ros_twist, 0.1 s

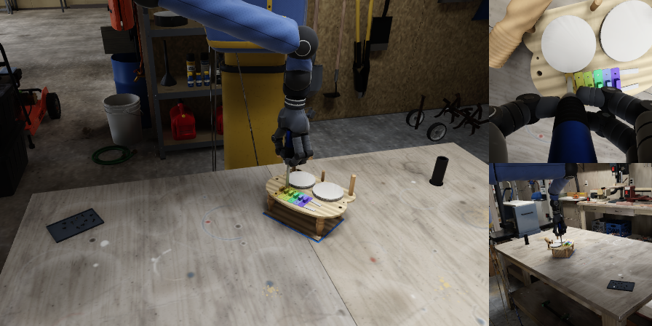R 677 115 187, 5 -4 -100, 82 57 2, 13, tips 0 -21 158, 15 15 159, -15 14 159. Base. Camera 1749 16 793, -87 -3 -50, -4 100 0

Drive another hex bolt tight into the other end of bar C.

twist: {linear: {x: 0.000, y: 0.000, z: -0.005}, angular: {x: 0.00, y: 0.00, z: 0.00}}
gripper: {position: 0.000}
thumb: {thumb_x: 0.000, thumb_y: 0.000, thumb_z: 0.000}
index: {index_x: 0.000, index_y: 0.000, index_z: 0.000}
middle: {middle_x: 0.000, middle_y: 0.000, middle_z: 0.000}
cmd_vel: {linear: {x: 0.000, y: 0.000}, angular: {z: 0.00}}
